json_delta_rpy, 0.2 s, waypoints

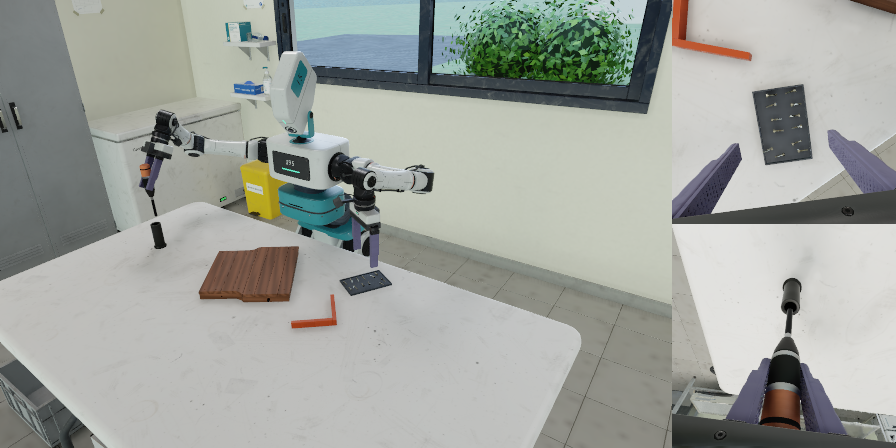R 608 -299 256, 53 1 -85, -2 100 0, 36. L 355 520 110, 0 0 -100, -48 -88 0, 116. Base. Camera 1435 1323 875, -68 -58 -44, -63 77 -4

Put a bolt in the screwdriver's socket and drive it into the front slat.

{"right": {"position": {"x": -2.1, "y": -0.2, "z": 6.3}, "rotation": {"roll": 0.0, "pitch": -0.1, "yaw": 0.0}, "grip": 0.00}, "left": {"position": {"x": -0.1, "y": 0.0, "z": 0.0}}}
